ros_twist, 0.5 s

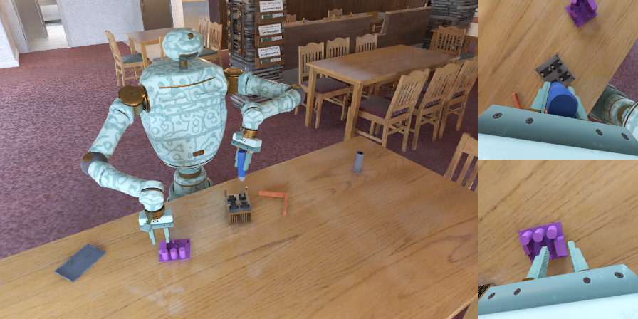R 515 -318 77, 0 0 -100, -38 -93 0, 38. L 451 60 230, 12 -32 -94, -94 -35 0, 32. Base. Camera 1409 -492 930, -74 42 -52, 50 86 -2

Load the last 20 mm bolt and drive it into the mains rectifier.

right_twist: {linear: {x: 0.000, y: 0.000, z: 0.000}, angular: {x: 0.00, y: 0.00, z: 0.00}}
right_gripper: {position: 0.038}
left_twist: {linear: {x: 0.000, y: 0.001, z: -0.002}, angular: {x: 0.00, y: 0.00, z: 0.00}}
left_gripper: {position: 0.000}
cmd_vel: {linear: {x: 0.000, y: 0.000}, angular: {z: 0.000}}
